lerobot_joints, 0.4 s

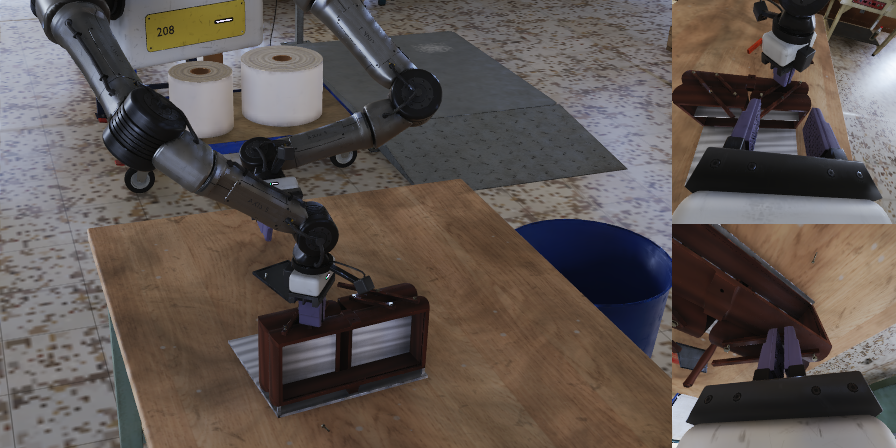R joints 71 8 -118 70 80 -55 -146, 509 -22 182, 0 0 -100, 59 -80 0, 6. L joints 50 24 -120 119 -34 -91 -74, 351 25 274, 90 -26 -36, -27 -96 0, 54. Torso joints 583. Base. Camera 1778 -906 1174, -71 52 -46, 58 81 2
{"right_j1.pos": 70.9, "right_j2.pos": 8.1, "right_j3.pos": -118.4, "right_j4.pos": 70.2, "right_j5.pos": 80.4, "right_j6.pos": -55.3, "right_j7.pos": -146.4, "right_grip.pos": 6, "left_j1.pos": 50.0, "left_j2.pos": 23.7, "left_j3.pos": -119.6, "left_j4.pos": 118.8, "left_j5.pos": -34.0, "left_j6.pos": -91.1, "left_j7.pos": -74.2, "left_grip.pos": 57, "t1.pos": 583.5, "forward.pos": 0.0, "left.pos": 0.0, "turn_left.pos": 0.0}

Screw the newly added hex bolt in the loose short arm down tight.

{"right_j1.pos": 68.7, "right_j2.pos": 9.2, "right_j3.pos": -114.3, "right_j4.pos": 70.3, "right_j5.pos": 77.0, "right_j6.pos": -57.9, "right_j7.pos": -91.4, "right_grip.pos": 0, "left_j1.pos": 50.0, "left_j2.pos": 23.7, "left_j3.pos": -119.7, "left_j4.pos": 118.7, "left_j5.pos": -34.0, "left_j6.pos": -91.1, "left_j7.pos": -74.1, "left_grip.pos": 57, "t1.pos": 583.8, "forward.pos": 0.0, "left.pos": 0.2, "turn_left.pos": 0.0}
